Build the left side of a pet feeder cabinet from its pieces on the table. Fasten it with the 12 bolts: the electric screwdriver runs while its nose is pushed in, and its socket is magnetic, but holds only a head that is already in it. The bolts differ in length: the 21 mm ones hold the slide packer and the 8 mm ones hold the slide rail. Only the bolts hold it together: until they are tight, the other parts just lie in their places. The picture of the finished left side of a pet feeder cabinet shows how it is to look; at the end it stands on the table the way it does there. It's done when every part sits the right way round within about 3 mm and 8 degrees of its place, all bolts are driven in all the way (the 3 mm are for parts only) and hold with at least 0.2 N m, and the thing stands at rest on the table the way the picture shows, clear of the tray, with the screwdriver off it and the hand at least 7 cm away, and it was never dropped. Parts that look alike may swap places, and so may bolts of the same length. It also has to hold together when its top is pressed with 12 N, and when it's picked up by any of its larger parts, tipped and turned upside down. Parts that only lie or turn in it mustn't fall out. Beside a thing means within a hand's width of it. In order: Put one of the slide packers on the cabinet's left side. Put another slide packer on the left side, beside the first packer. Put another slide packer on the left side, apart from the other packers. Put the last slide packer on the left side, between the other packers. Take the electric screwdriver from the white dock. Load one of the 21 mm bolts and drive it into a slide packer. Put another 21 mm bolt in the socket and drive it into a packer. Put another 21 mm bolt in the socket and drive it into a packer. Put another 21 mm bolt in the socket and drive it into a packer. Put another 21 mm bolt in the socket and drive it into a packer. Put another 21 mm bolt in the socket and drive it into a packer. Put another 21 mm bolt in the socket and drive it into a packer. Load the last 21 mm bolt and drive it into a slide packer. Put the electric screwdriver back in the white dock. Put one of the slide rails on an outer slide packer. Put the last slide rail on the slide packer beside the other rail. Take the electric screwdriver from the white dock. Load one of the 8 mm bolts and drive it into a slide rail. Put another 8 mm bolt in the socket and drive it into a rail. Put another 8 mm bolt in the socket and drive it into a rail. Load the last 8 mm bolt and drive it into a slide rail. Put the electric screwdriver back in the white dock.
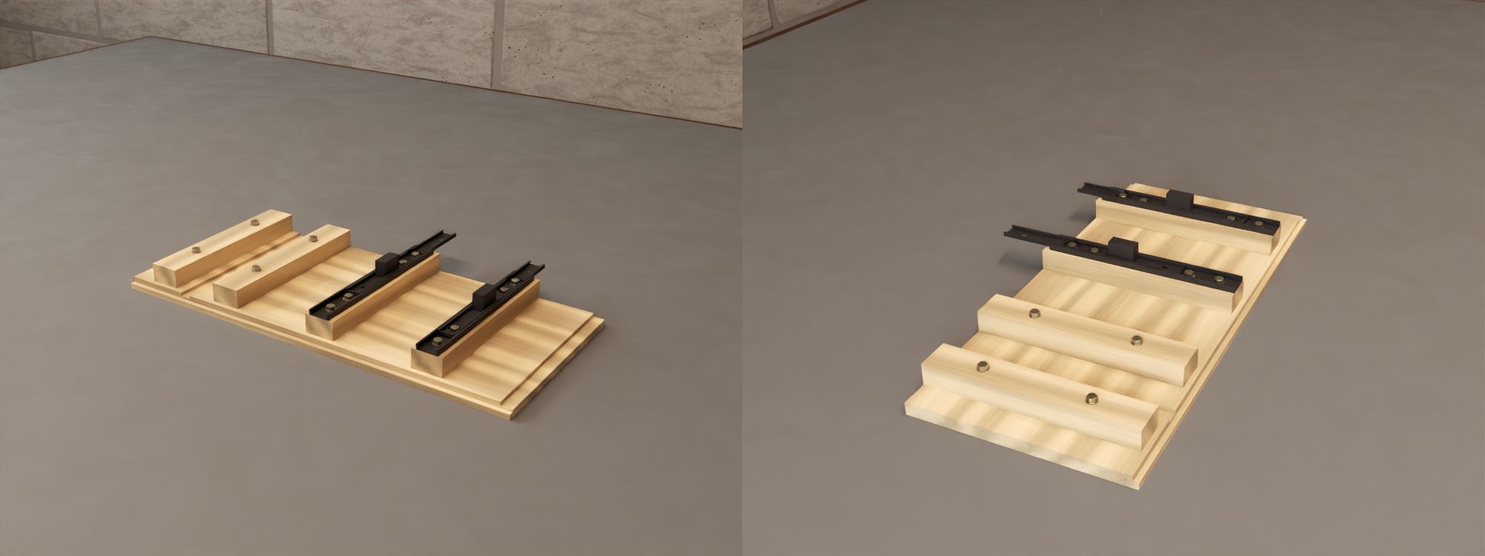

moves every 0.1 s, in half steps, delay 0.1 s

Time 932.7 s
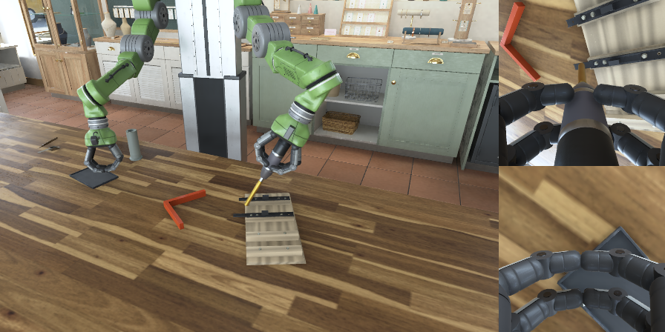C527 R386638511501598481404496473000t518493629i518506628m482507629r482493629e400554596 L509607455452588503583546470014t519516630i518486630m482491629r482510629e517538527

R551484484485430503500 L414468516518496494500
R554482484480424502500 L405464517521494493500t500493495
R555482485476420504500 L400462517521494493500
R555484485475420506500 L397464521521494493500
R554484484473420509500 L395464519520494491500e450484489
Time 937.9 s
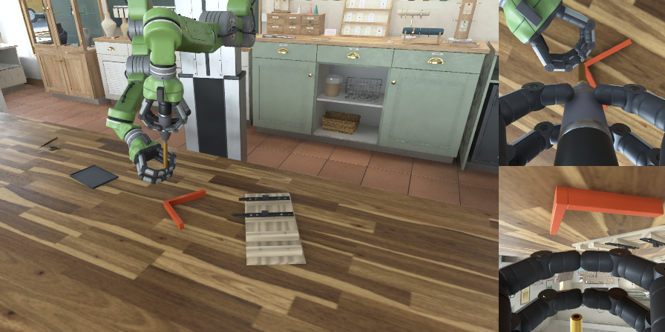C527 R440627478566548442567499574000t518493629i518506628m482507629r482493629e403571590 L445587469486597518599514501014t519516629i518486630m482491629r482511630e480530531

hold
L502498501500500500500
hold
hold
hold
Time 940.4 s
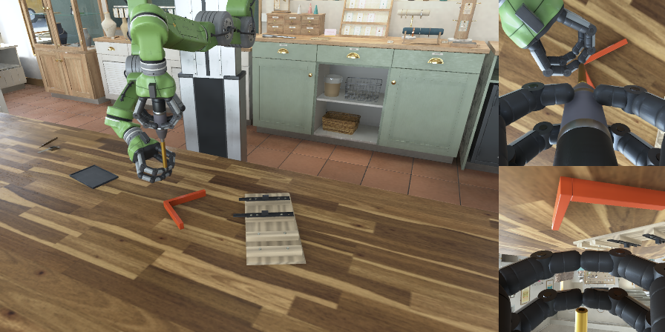C527 R440625476566549442567498574000t518493629i518506628m482507629r482493629e403570588 L443586471492599515600508503014t518516630i518486630m482490629r482510629e477530533

R500488500
R502492501
hold
R500496503
R500496503 Li500508495
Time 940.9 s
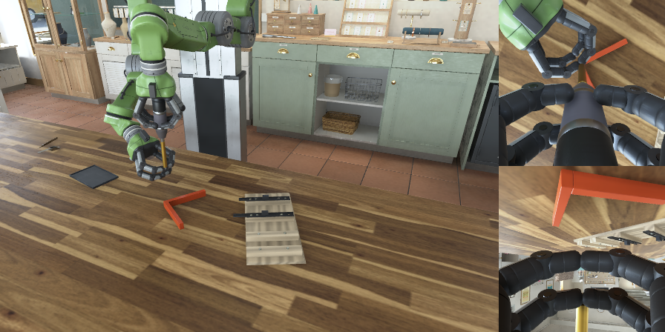C527 R441623476566549442567499574000t518493629i518506628m482507629r482493629e403570588 L443586471492599515600508503014t518516630i518486630m482490629r482510629e477530533

R500496503t500503499i500496499m500496498r500504498 Lm500502499
R500496503
R499496502
R500496500m500495498r500505498
R500496500 Lt500495497
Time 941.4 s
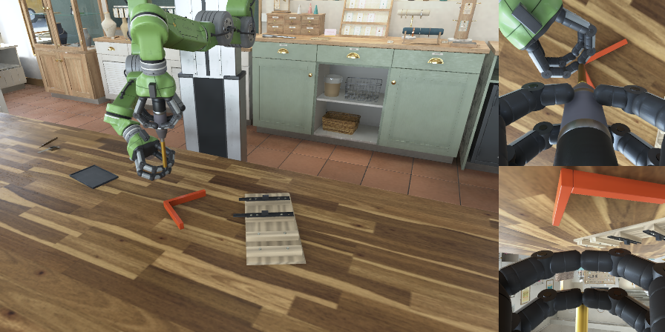C527 R440623476566548442567499574000t518494629i518506629m482507629r482493629e403570588 L443586471492599515600508503014t518516630i518486630m482490629r482510629e477530533

R502496501
R502494501
hold
hold
Ri500497499m500496498
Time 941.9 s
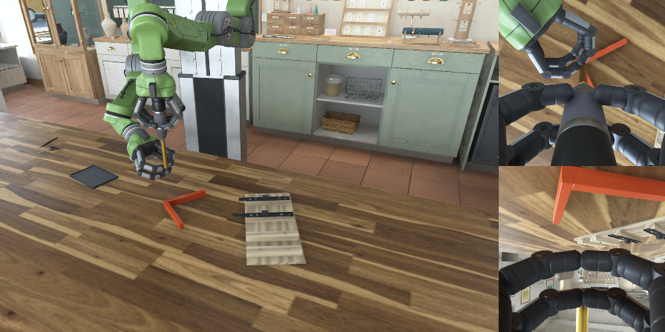C527 R441622476566548442567499574000t518494629i518506629m482506629r482494629e403570588 L443586471492599515600508502014t519516629i518486630m482491629r482511629e477530533

R500500503
R499506504
R499512504
R499514504t500503499i500495498m500495498
R499516504
R498520506r500505498 Lr500497499
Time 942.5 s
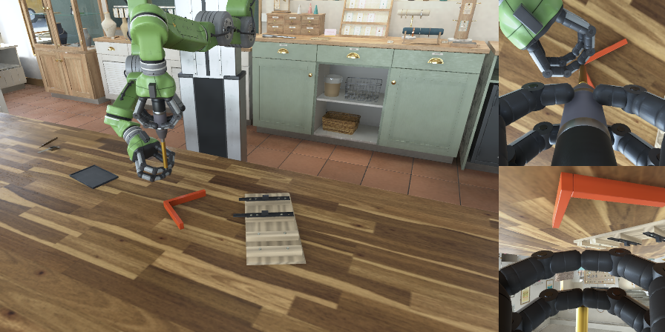C527 R440625476566548442567499574000t518494630i518506629m482506630r482494629e403571588 L443586471492599515600508502014t519516629i518486630m482490629r482511629e477530533

R498520509t500504498e501498496
R500512510
hold
R501502506m500495497
hold
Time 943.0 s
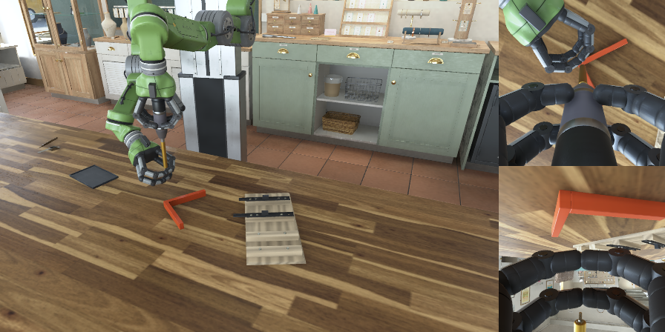C527 R440628477566548442567499574000t518494630i518506630m482506630r482494630e402571588 L443586471492599515600508502014t519516630i518486630m482490629r482511629e477530533

hold
hold
hold
hold
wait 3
R493496505502502501500t500502498i500496498m500496498r500504498 L503494502
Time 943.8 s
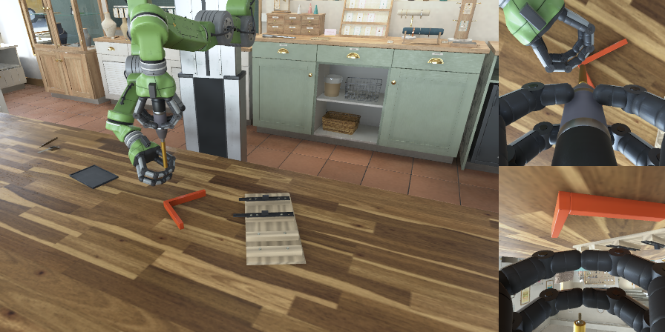C527 R440628477566548442567499574000t518494630i518506630m482506630r482494630e402571588 L443586471492599515600508503014t519516630i518486630m482490629r482511629e477530533

R481492511506502502500t500497499i500502499m500502499r500498499 L507490501
R462486519515504504500t500495500i500505500m500505500r500495500 L521488496498502499500
R439480526522506507500t500488502i500512501m500511501r500488501 L542490492498506499500
R421476532527510511500t500487502i500513501m500513501r500487501 L564500487497508500500e525518497
R413472536530512514500i500510501 L584510485496510499500
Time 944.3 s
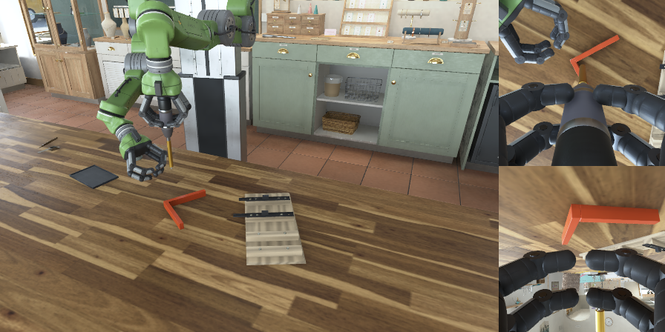C527 R428625483560559447571492570017t518483631i518516630m482516630r482484630e401568592 L451585468493599514600508499014t519516630i518486630m482490629r482511629e481531533

R412472537533512513500 L594516485494512498500
R411474539534512514500t500499499 L596520484494512498500
R409472538533514516500 L593518482496512499500i500509494
R409472538530514516500 L592518484496512499500
R407472536530516516500 L592518484494512498500
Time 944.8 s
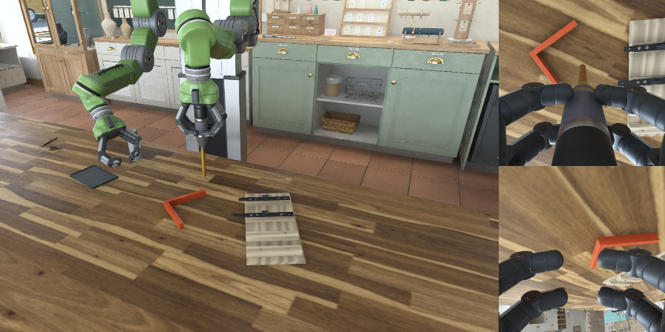C527 R407619491547578458579484559026t518479631i518521631m482521630r482480630e399562593 L472590464494599511599507489014t519516630i518486630m482490629r482511629e488537533

R409474538532516518500 L592520484494512498500
R410474536531516519500 L592518481494512498500
R410474536529516518500 L592518481494510498500
R409474535528516520500 L593518482494510498500
R407474536528518520500 L595518483494512498500
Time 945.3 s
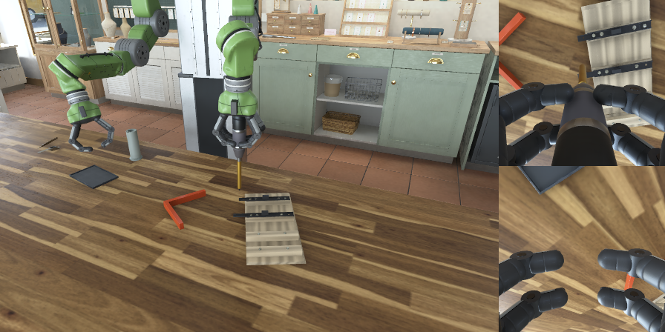C527 R383613501530592474589483542026t518479631i518521631m482521630r482479630e396556590 L496596459496600507598505479014t519516630i518486630m482490629r482511629e498542532

R409474538527518521500 L594518485494512498500e537524489
R409476538527518521500e480474471 L594518485494512498500
R415480537525516520500 L586518484494512498500
R422478530522516520500 L579514484492510497500
R441486527518512516500 L559518490495506496500
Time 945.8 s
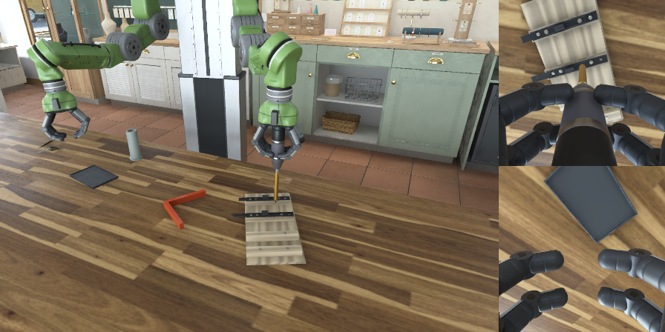C527 R358607511509599494597493523026t518479631i518521631m482521630r482479630e390549583 L522603453498600503595503468014t519516629i518486630m482490629r482511629e509546528

R461488517510508510500 L533514493497504498500
R480494509505504507500 L512512497
L502506501
L499502504
Lr499497499
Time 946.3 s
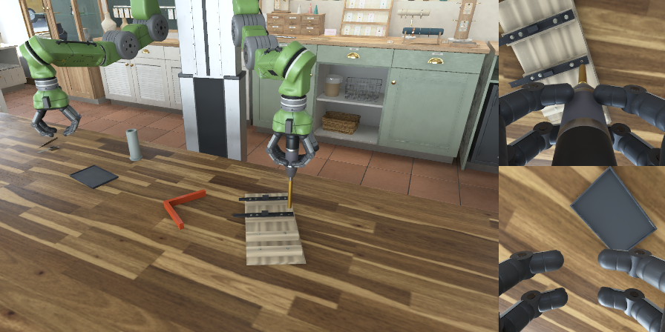C527 R352606513503600498598497519026t518479631i518521631m482521630r482479630e389548582 L527606452498600502594502466014t519516629i518486630m482490629r482511629e511547527

Lm499502499r499497499
L499496502m499502499r499497499
Lm499502499r499497499
Lm499502499r499497499
Lm499502499r499497499
Li499508495m499502499r499497499
Li499508495m499502499r499497499
Li499508495m499502499r499497499
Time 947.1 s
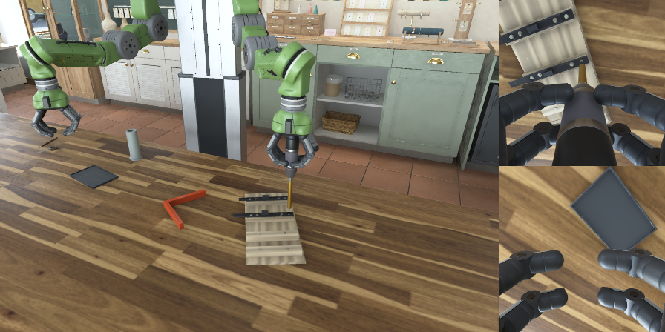C527 R352606513503600498598497519026t518479631i518521631m482521630r482479630e389548582 L527606452499600502594502466014t519516629i518486630m482490629r482511630e511548527

Li499508495m499502499r499497499
Li499508495m499502499r499497499
Li499508495m499502499r499497499
Li499508495m499502499r499497499
Li499508495m499502499r499497499
L499500504i499508495m499502499r499497499
L499504504i499508495m499502499r499497499
L501508506i499508495m499502499r499497499
L501506506i499508495m499502499r499497499
